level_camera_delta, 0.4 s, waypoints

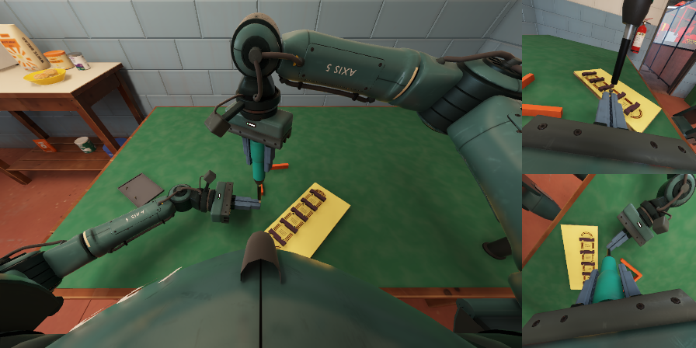R -4 265 276, 0 100 1, -87 0 49, 35. L -14 437 276, 99 16 0, 0 0 -100, 2. Base. Head 0 48. Camera 516, 0 74 67, 100 0 0

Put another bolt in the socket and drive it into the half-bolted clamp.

R502512501500500501466 L500500500500500501501 B500500500 E499500
